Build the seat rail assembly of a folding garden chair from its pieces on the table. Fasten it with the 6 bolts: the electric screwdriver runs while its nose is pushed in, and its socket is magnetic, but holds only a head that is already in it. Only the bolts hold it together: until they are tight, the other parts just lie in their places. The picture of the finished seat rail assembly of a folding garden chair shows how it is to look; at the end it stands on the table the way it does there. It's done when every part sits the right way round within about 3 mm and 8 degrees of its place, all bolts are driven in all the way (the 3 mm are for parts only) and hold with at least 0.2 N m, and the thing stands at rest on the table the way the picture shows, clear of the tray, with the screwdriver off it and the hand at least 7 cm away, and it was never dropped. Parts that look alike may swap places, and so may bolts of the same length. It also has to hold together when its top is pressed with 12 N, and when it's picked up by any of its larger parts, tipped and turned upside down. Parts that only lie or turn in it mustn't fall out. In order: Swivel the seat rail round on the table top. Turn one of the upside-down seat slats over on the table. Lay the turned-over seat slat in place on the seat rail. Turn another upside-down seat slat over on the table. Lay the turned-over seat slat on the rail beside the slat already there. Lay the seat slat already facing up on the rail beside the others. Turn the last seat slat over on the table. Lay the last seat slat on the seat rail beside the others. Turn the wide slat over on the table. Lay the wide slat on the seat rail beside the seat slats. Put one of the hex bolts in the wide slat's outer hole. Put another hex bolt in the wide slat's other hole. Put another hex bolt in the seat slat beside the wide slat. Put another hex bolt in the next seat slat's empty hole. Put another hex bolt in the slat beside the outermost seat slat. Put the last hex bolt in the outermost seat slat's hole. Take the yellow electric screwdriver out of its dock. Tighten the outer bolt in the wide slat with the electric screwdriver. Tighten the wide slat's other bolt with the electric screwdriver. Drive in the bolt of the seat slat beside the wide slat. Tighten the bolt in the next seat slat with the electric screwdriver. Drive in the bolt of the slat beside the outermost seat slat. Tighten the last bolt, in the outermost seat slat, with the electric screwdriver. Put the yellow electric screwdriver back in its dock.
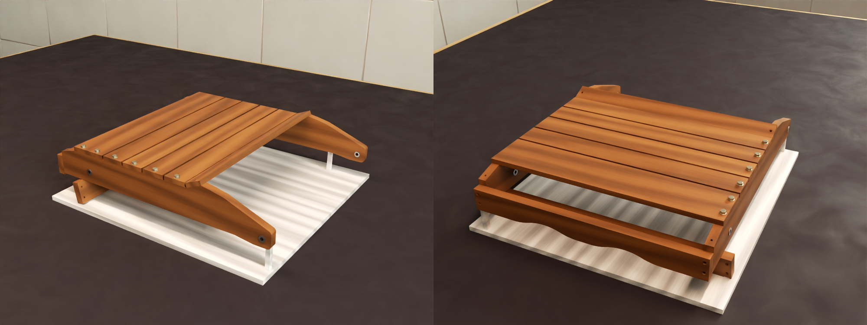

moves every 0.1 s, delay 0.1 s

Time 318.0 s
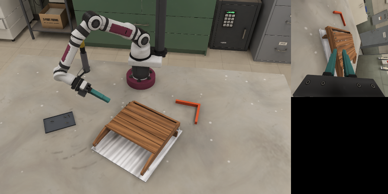C544 R453719470585550482533424444018

R477503498481479518500
R476505498482478518500
R475506499483477518500
R474508499484477518500
R473509499485476517500
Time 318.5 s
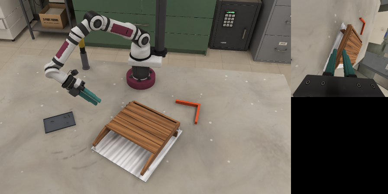C544 R439721468570571493571430493018

R473511499485475517500
R473513500486474516500
R472514500487473516500
R472515500488473516500
R472515499488472515500
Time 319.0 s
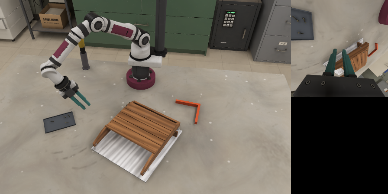C544 R425726466548588501578457546018

R472516499489472514500
R472517499491471514500
R471516498492471515500
R471515497492470515500
R471513495493470514500
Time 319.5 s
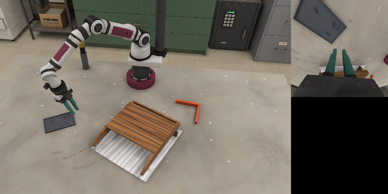C544 R411734465523597504548485586018

R472513494494470513500
R474515493495471513500
R478517493496475512500
R486521496498484508500
R494522499499493503500
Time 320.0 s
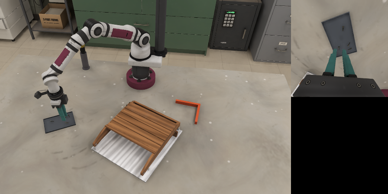C544 R398741461501600501501499600018

R498514500
R500505500
hold
hold
hold
hold
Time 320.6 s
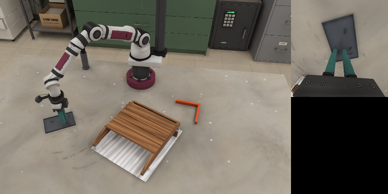C544 R398746461500600500498500600018

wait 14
R500500500500499500492
R500502500500496501500
R500505499500494501500
R500506499500496500500
R500505499
